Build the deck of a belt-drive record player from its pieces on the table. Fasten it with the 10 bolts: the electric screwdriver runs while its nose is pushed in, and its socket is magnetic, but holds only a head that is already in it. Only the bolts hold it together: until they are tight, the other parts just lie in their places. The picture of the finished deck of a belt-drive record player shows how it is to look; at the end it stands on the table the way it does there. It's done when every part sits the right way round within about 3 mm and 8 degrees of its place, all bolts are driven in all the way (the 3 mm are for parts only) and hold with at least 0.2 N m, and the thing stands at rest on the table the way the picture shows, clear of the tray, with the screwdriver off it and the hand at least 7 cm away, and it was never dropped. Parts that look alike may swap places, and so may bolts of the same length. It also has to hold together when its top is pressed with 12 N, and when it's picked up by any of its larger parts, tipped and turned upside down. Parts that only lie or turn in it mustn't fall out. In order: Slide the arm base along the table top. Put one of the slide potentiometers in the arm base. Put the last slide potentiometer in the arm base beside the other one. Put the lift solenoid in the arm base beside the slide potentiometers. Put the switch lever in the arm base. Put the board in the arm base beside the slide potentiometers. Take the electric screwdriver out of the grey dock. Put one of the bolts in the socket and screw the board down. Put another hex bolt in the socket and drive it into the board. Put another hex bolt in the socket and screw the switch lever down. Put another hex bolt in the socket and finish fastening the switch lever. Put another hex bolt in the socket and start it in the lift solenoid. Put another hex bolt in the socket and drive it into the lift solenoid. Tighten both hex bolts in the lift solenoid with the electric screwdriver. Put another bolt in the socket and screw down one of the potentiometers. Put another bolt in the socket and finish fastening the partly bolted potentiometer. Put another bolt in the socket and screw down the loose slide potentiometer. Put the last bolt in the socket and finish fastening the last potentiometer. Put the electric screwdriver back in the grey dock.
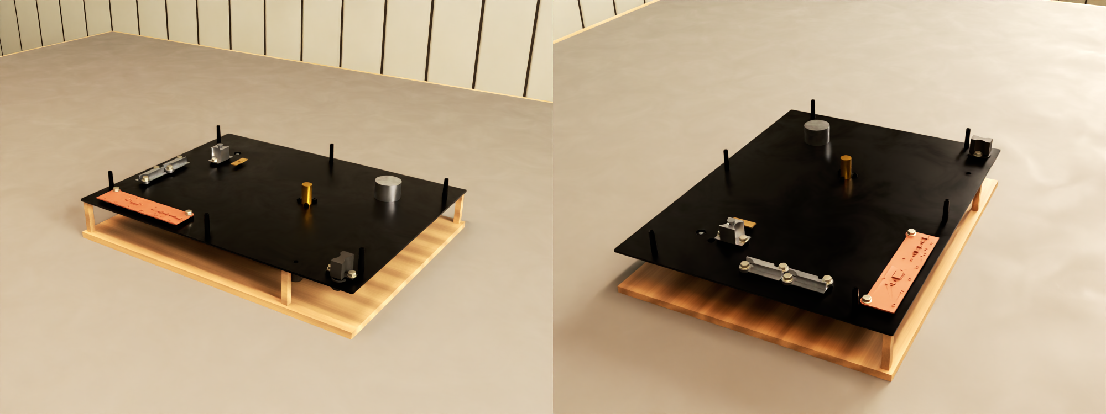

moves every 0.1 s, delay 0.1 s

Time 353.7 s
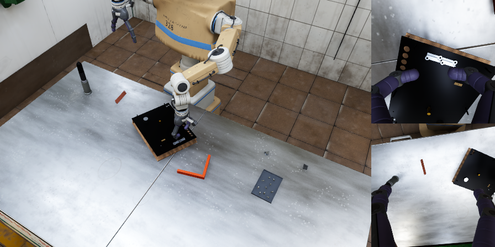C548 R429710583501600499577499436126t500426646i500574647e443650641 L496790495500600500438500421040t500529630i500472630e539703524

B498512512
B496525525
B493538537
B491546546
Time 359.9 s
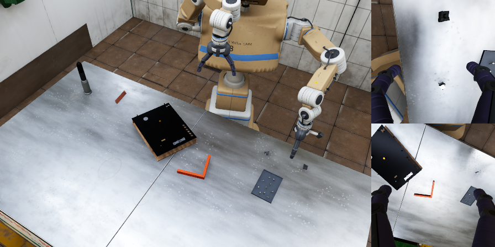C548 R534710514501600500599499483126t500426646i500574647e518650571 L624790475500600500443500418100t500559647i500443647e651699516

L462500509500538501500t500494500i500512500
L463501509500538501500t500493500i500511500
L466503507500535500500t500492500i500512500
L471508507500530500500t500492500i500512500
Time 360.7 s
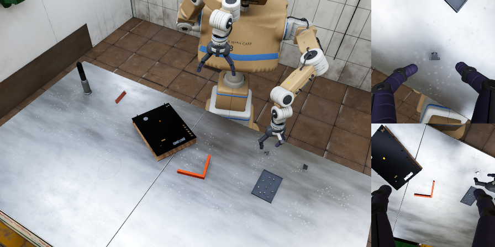C548 R534710514501600500599499483126t500426646i500574647e518650571 L601798480500600500401500487053t500541647i500471647e635702516

Lt500488500i500506500
Lt500487500i500504500
Lt500487500i500502500
Lt500493498i500512497
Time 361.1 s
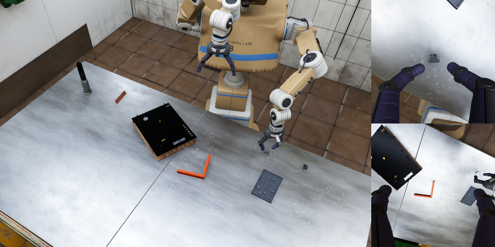C548 R534710514501600500599499483126t500426646i500574647e518650571 L601800480499600500401499487030t500526647i500480647e635703515

Lt500486494i500523490
Lt500498500i500499500
hold
Li500487505
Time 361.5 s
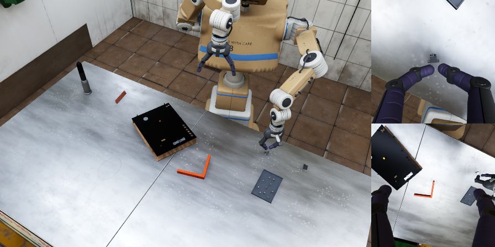C548 R534710514501600500599499483126t500426646i500574647e518650571 L601800480499600500401499487009t500517644i500491643e635703515

hold
hold
hold
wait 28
L500500501
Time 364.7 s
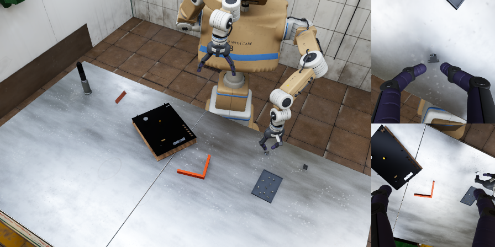C548 R534710514501600500599499483126t500426646i500574647e518650571 L601800480499600500401499487021t500519646i500482647e635703515

L499506501
L499512502500499500500
L499514502
L499514501
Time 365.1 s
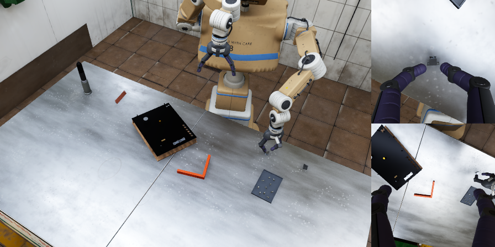C548 R534710514501600500599499483126t500426646i500574647e518650571 L601805480499600500401499486021t500519646i500482647e634706515

L499513501e494517501
Re501502497 L500510502
L500504503
hold
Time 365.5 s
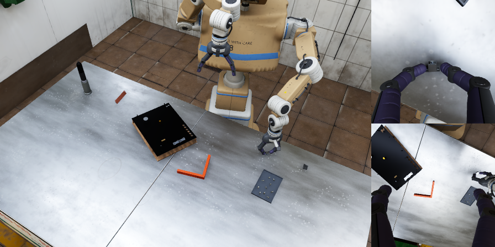C548 R534711514501600500599499483126t500426646i500574647e518650570 L601810481499600500401499486021t500519646i500482647e633711516

hold
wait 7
L500499501
hold
hold
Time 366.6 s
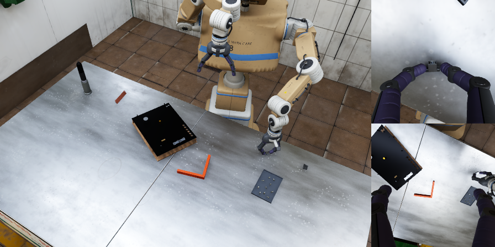C548 R534710514501600500599499483126t500426646i500574647e518650570 L601810480499600500401499486021t500519646i500482647e633711516

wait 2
L501500502
L501501502
L500502502
L499501502
